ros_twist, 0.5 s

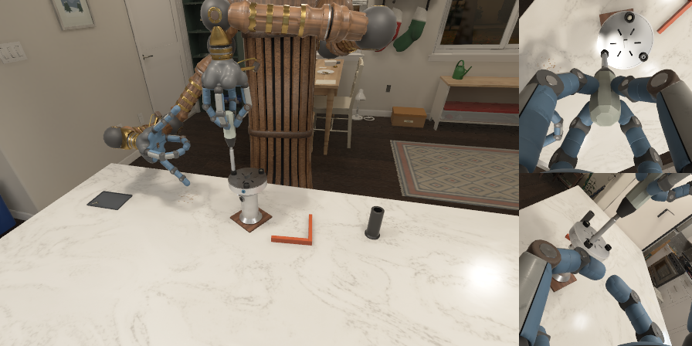R 613 -234 1016, 9 99 -8, 100 -9 0, 8, tips 0 -14 163, 143 0 160, 0 14 163, -143 0 160. L 626 -66 1128, 1 0 -100, 0 100 0, 27, tips 0 23 178, 24 0 177, -1 -24 178, -23 1 178. Base. Camera 1384 189 1434, -83 -18 -53, -19 98 -5

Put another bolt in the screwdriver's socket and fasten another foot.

right_twist: {linear: {x: 0.000, y: 0.000, z: 0.000}, angular: {x: 0.00, y: 0.00, z: 0.00}}
right_gripper: {position: 0.008}
right_thumb: {thumb_x: 0.000, thumb_y: 0.000, thumb_z: 0.000}
right_index: {index_x: 0.000, index_y: 0.000, index_z: 0.000}
right_middle: {middle_x: 0.000, middle_y: 0.000, middle_z: 0.000}
right_ring: {ring_x: 0.000, ring_y: 0.000, ring_z: 0.000}
left_twist: {linear: {x: -0.002, y: -0.001, z: -0.004}, angular: {x: 0.00, y: 0.00, z: 0.00}}
left_gripper: {position: 0.012}
left_thumb: {thumb_x: -0.002, thumb_y: -0.002, thumb_z: -0.002}
left_index: {index_x: 0.000, index_y: 0.001, index_z: -0.002}
left_middle: {middle_x: 0.000, middle_y: 0.000, middle_z: 0.000}
left_ring: {ring_x: 0.000, ring_y: 0.000, ring_z: 0.000}
cmd_vel: {linear: {x: 0.000, y: 0.000}, angular: {z: 0.000}}
